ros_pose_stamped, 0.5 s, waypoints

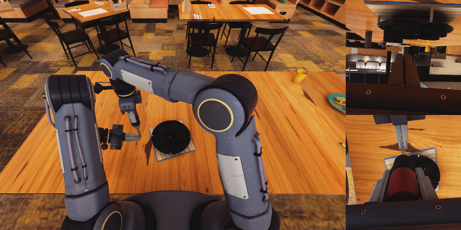R 412 160 289, -1 1 -100, 99 17 0, 37. L 409 175 117, 17 -90 -39, 98 18 0, 1. Base. Head 0 50. Camera 50 2 729, 64 0 -77, 0 -100 0
right_pose: {position: {x: 0.4122, y: 0.1596, z: 0.2886}, orientation: {x: -0.644, y: -0.765, z: -0.002, w: 0.005}}
right_gripper: {position: 0.0369}
left_pose: {position: {x: 0.4091, y: 0.1749, z: 0.1174}, orientation: {x: 0.535, y: 0.641, z: -0.351, w: 0.424}}
left_gripper: {position: 0.0015}
base: {forward: 0.0000, left: 0.0000, turn_left: 0.000}
head: {pan: 0.001, tilt: 0.878}

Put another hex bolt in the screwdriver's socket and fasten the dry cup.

right_pose: {position: {x: 0.4121, y: 0.1600, z: 0.2908}, orientation: {x: -0.644, y: -0.765, z: -0.002, w: 0.005}}
right_gripper: {position: 0.0006}
left_pose: {position: {x: 0.4091, y: 0.1744, z: 0.1183}, orientation: {x: 0.533, y: 0.639, z: -0.353, w: 0.427}}
left_gripper: {position: 0.0000}
base: {forward: 0.0000, left: 0.0001, turn_left: 0.000}
